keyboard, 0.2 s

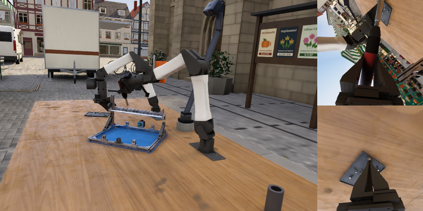R -313 374 1512, 6 100 -5, 77 -8 -63, 2. L -193 201 1321, -82 24 53, -28 63 -72, 31. Camera 408, 1 21 98, 100 -5 0

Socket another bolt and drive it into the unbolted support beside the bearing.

R> d17 f2 w1 k1 e7 l3 x2 L> x10
